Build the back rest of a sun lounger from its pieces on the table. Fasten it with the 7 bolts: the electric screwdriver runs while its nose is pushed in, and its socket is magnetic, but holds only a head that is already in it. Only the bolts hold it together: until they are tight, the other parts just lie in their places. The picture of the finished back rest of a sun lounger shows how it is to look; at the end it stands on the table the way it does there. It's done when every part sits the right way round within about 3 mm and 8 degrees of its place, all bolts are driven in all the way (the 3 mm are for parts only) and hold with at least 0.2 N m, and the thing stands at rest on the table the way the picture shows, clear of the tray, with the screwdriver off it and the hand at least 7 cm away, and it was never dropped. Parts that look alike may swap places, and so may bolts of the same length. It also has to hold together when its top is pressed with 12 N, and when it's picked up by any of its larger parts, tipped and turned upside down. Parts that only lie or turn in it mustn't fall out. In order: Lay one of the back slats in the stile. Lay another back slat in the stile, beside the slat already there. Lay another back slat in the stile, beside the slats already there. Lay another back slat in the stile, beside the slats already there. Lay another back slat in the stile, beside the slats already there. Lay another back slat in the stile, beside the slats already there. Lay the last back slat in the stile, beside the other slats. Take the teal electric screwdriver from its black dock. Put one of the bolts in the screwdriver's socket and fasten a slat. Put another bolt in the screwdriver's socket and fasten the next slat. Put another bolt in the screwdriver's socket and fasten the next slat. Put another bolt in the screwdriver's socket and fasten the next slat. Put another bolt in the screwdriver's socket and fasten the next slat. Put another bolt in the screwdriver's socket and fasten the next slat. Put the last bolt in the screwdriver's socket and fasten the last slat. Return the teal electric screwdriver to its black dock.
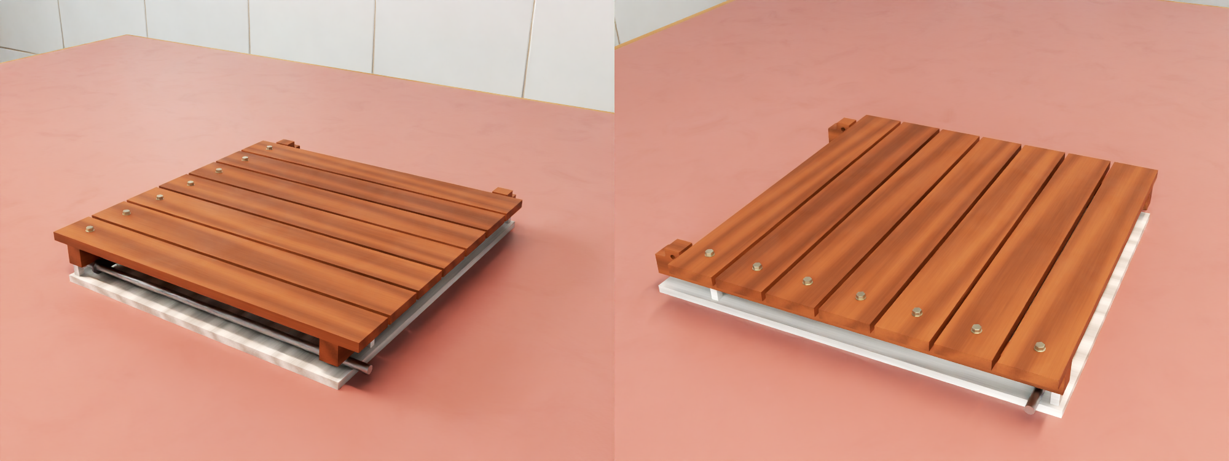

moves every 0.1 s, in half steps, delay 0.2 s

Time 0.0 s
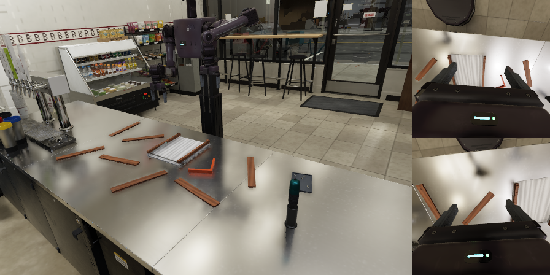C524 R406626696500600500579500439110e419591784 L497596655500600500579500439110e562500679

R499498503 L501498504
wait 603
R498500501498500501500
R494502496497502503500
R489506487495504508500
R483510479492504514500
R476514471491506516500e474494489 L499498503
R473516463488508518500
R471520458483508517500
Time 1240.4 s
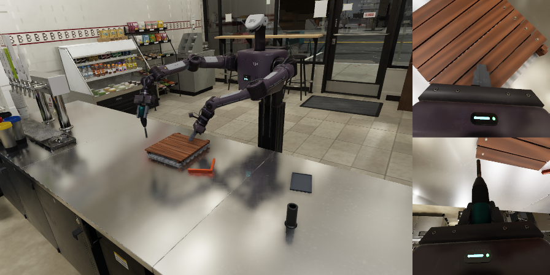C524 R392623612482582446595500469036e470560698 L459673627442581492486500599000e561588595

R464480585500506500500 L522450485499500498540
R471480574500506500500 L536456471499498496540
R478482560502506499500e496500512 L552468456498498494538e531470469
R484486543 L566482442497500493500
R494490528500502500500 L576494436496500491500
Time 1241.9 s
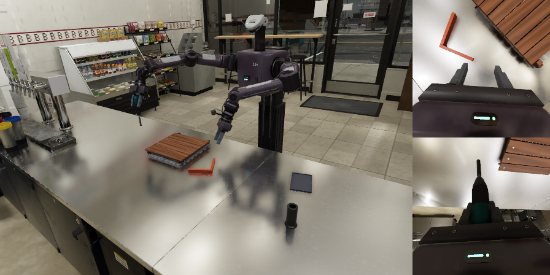C524 R379617639479582447592499462036e467557710 L506660586459590482483512598060e602572571

L581502432496498491500
L579498433496498491500
L579500433496498489500
L577498432496498491500
L577496432495498491500
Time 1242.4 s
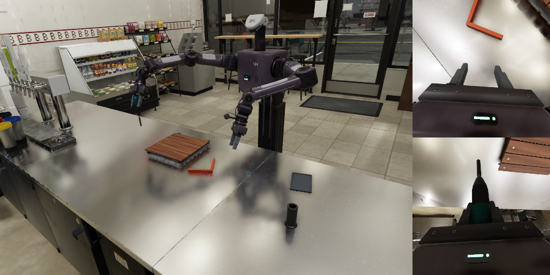C524 R379616639479582447592499462036e467557710 L528660566468592478483517597060e621570570

L579498433494498490500
L580500435496498489500
L576498436496498491500
L566498444497498493500
L555498455495498493500
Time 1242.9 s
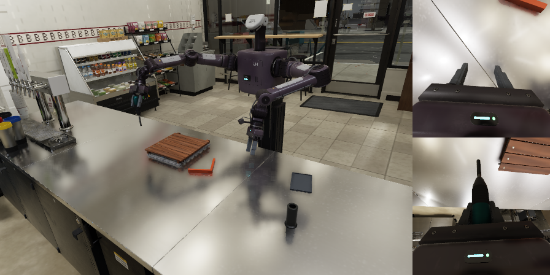C524 R379616639479582447592499462036e467557710 L549660547478594474483523596060e636570573

L541498467e510494505
L527498481499500496500
L514496492
hold
hold
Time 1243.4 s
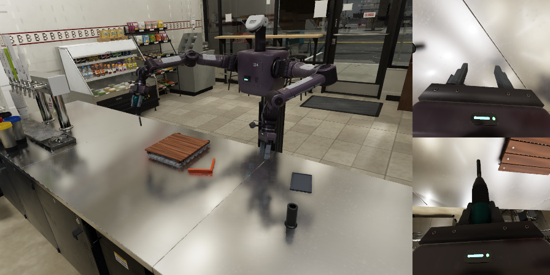C524 R379616639479582448592499462036e467557710 L560660537482594471484526595060e641569575

L501500502
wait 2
L503498501
B500501501
B500507509
B500518524
B499529539
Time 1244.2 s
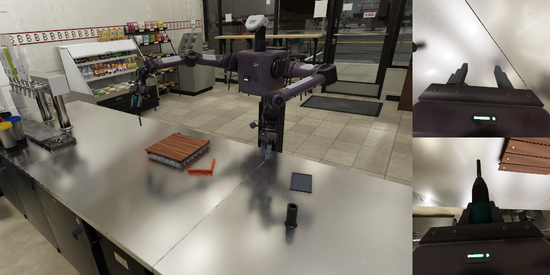C524 R379617637480582447593499463036e467557708 L562660537483594471483526595060e643569574

B498539552
B497546561
B496550567
B496550568
B496548566
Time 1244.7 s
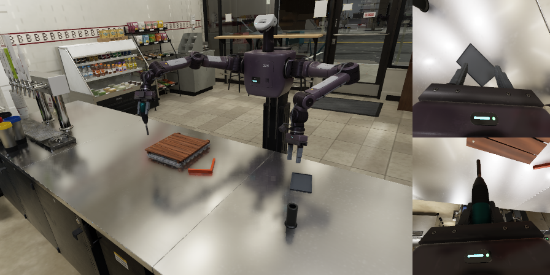C524 R409616586489583445598499480036e485557668 L606661521488594469466526591060e684569574

B497543558
B498536549
B499526536
B499515521
B501506509
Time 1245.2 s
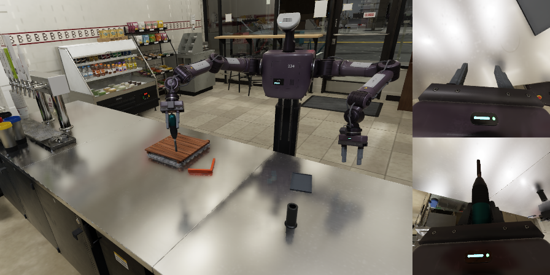C524 R457616534501583444600500502036e510557633 L664660514495594467447526581060e724569582

B505507512
B510517526
B515528542
B519536555
B522542564
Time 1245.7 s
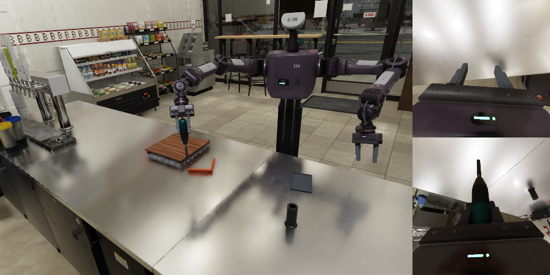C524 R470617518507582443600498510036e520557616 L679659513499594466441527576060e738569584

B523545568
B523545567
B521542563
B519537557
B516530547
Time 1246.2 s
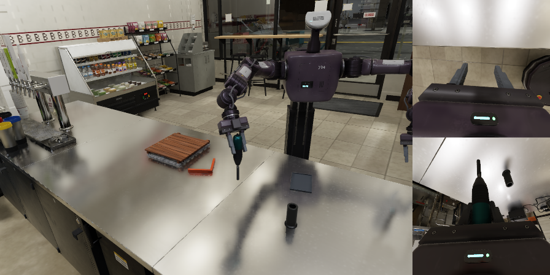C524 R536617464520583447594499534036e556557572 L738660511506594467424526559060e776569595

B511521532
B505510516
hold
hold
hold
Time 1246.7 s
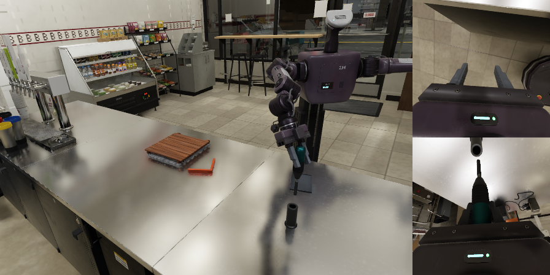C524 R574616443526583450589500546036e574557557 L768661517510594468417525549060e790569603

hold
hold
hold
hold
hold
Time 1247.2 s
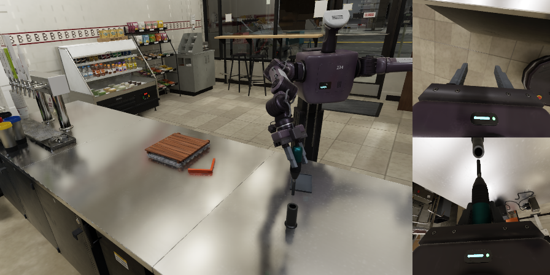C524 R572616444526583450589499546036e575557557 L767660517511594468417526549060e790569603

hold
hold
hold
hold
hold
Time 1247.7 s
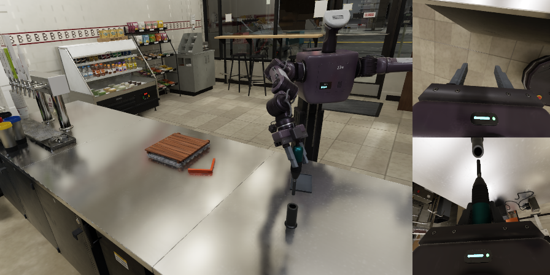C524 R571616444526582450589499546036e574557557 L766660517511594468417526549060e790569603

hold
hold
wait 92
R502502506
R503508507
R503518507e508522493
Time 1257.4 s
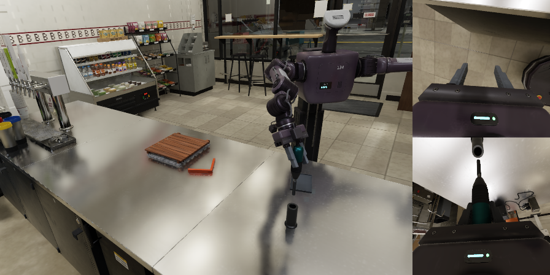C524 R572617444526582450589499546036e574557557 L766660517511594468417526549060e790569603

R501528508
R500538506498500501500
R500544506
R501552508
R503554507
